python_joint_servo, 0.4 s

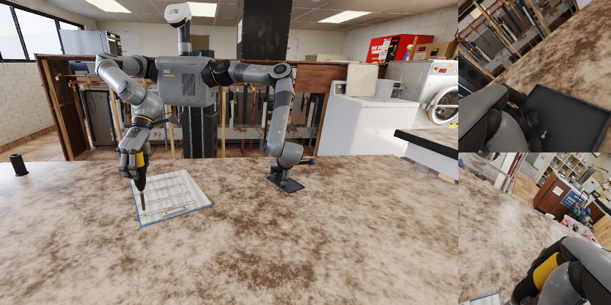R joints 93 17 -90 56 -116 59 -107, 659 117 934, 4 2 -100, 100 -3 4, 27, tips 17 27 123, 26 71 125, 6 70 124, -14 42 56. L joints 44 88 -85 86 113 -83 -161, 310 548 770, -3 0 -100, 93 36 -3, 5, tips 17 -31 108, 25 -61 109, 6 -44 75, -13 -40 67. Torso joints 660. Base. Camera 1150 526 1245, -90 -23 -38, -26 97 2
right.servo_j([1.625, 0.290, -1.568, 0.980, -2.021, 1.037, -1.874])
right.gripper.move(0.027)
right.move_thumb(0.017, 0.027, 0.123)
right.move_index(0.026, 0.071, 0.125)
right.move_middle(0.006, 0.070, 0.124)
right.move_ring(-0.014, 0.042, 0.056)
left.servo_j([0.766, 1.533, -1.485, 1.492, 1.979, -1.450, -2.808])
left.gripper.move(0.005)
left.move_thumb(0.017, -0.031, 0.108)
left.move_index(0.025, -0.061, 0.109)
left.move_middle(0.006, -0.044, 0.075)
left.move_ring(-0.013, -0.040, 0.067)
torso.move(0.660)
base.move(0.000, 0.000, 0.000)

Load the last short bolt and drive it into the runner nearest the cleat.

right.servo_j([1.627, 0.292, -1.568, 0.985, -2.021, 1.039, -1.873])
right.gripper.move(0.011)
right.move_thumb(0.021, 0.060, 0.110)
right.move_index(0.026, 0.053, 0.120)
right.move_middle(0.005, 0.053, 0.117)
right.move_ring(-0.013, 0.042, 0.056)
left.servo_j([0.765, 1.535, -1.485, 1.495, 1.979, -1.449, -2.808])
left.move_index(0.025, -0.060, 0.109)
left.move_middle(0.006, -0.044, 0.074)
left.move_ring(-0.013, -0.040, 0.066)
